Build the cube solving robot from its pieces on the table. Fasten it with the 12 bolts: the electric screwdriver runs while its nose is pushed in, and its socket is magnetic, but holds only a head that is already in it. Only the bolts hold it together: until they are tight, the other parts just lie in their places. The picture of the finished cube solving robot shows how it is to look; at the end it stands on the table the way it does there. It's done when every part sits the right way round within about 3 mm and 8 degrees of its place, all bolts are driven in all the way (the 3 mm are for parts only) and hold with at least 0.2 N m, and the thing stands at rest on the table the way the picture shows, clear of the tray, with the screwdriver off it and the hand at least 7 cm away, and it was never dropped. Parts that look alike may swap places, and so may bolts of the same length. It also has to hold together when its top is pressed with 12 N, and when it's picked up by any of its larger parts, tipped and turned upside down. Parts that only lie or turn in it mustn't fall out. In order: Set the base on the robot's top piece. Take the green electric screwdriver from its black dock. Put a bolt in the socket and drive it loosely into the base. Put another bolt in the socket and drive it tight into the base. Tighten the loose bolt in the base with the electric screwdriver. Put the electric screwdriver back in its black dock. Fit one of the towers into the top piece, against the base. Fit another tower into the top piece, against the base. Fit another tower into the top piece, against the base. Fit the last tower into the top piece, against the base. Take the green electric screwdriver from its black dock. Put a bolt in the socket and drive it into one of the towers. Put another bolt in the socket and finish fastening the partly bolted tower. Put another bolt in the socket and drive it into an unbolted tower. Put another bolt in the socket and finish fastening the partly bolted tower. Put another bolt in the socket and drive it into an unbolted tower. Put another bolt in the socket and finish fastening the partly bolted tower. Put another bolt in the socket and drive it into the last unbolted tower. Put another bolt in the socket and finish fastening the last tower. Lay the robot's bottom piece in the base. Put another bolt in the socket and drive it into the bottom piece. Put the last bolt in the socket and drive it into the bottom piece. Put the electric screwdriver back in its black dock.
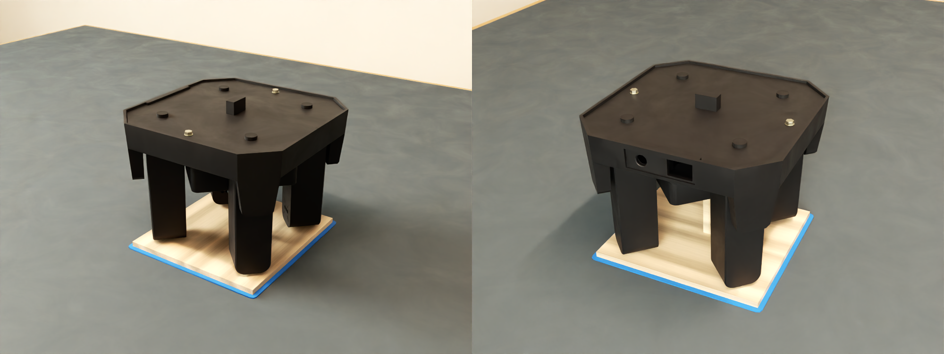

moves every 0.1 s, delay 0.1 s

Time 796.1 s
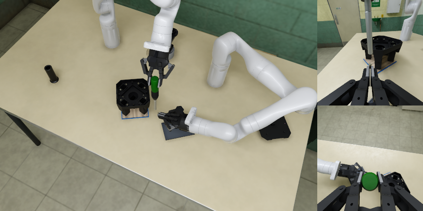C559 R499718411486585449405502530030e450644502 L505777409413522544545502589002e644729393

L492493507503499502500e498504498
L495496503
L498498501
hold
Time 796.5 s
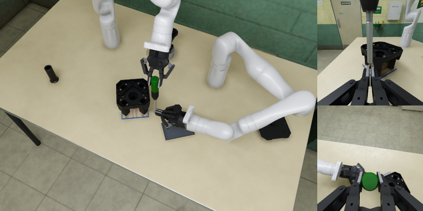C559 R499718411486585449405502530030e450644502 L502775411412520544544500590002e643730392

hold
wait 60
L499499500
hold
L500498500
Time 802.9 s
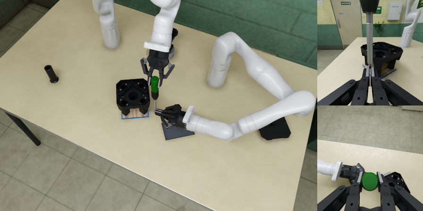C559 R499718411486585449405502530030e450644502 L502774411412520544545500590002e643730392

L500498500
L500497499
L500497499
L500497499
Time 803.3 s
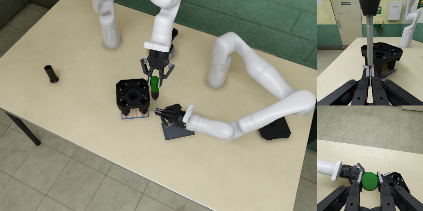C559 R499718411486585449405502530030e450644502 L502773411412520544545500590002e643729392

R500500500
hold
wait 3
L500499500500500501500
hold
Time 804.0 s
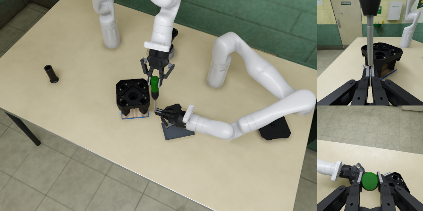C559 R499718411486585449405502530030e450644502 L502773411412520544545500590002e643728392

hold
hold
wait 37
R500500500500501500500
R499500500500502500500
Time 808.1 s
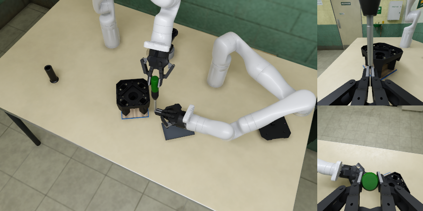C559 R499718411485584449405502530030e450644502 L502773411412520544545500590002e643729392

R498500500500503500500
R498499500
R500499500500498501500
R501498500500492501500
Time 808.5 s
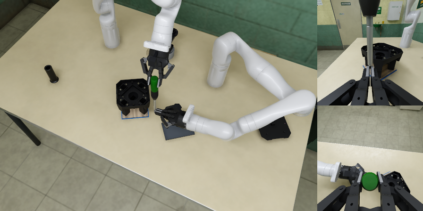C559 R499718412485584449405502531030e451644502 L502773411412519544545500590002e643729392

R500498500500488500500
R500498499500485500500
R500498499500485500500
R500498500500488500500
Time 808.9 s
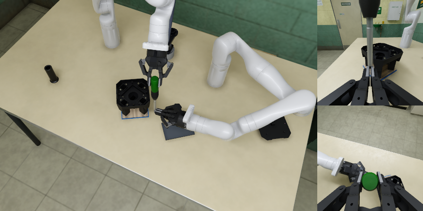C559 R499718411495585447401501511030e444642505 L502773411412519544544500590002e643729392

R500498500500493500500
R500498500500497500500
hold
hold
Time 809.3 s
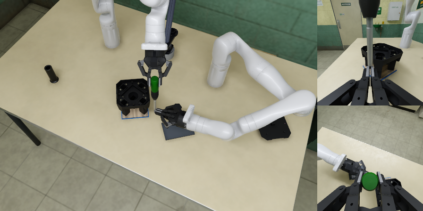C559 R499718411499585447400502505030e441641506 L502773411412519544545500590002e643729392

hold
hold
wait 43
L500501500500500499514
L500501500500500499504
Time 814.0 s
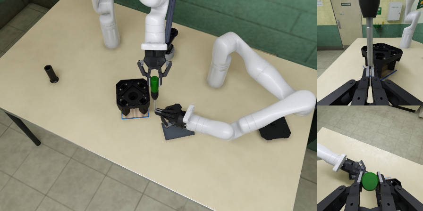C559 R499718411499585447400502505030e441641506 L502773411412519544545500590002e643729392

hold
hold
hold
L503500499
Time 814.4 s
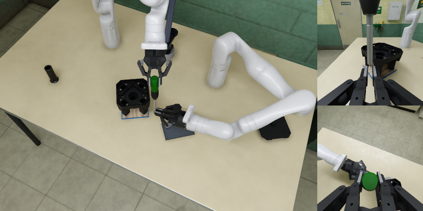C559 R499718411499584446400502505030e441641506 L502773411412520544545500590010e643728392

L507501497
L515501494
R500499501 L523501492
R498497502500501500500 L535501489500500498500
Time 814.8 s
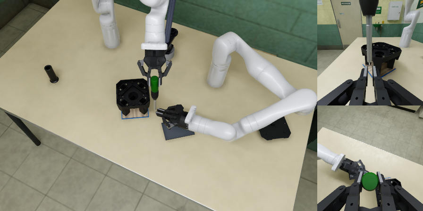C559 R499718411499585447400502505030e441641506 L507773409412520544544500590010e648728396

R494494504500502500500 L544500489500500495500
R487492510500504500500 L549499490499499490500
R480493516500507500500 L551500493499499485505
R474496520500509500500 L553500496499498482500
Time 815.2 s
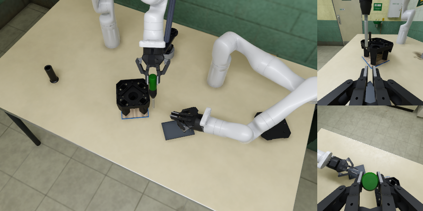C559 R495716414496585447400502510030e440639511 L526773405414529542543496590010e657712407

R471501522501510500500 L555500498499497480500
R473507520501509501500 L555500499498497479500
R480512515501506501500 L555501499498497479506
R487512509500504500500 L555501499498496480500
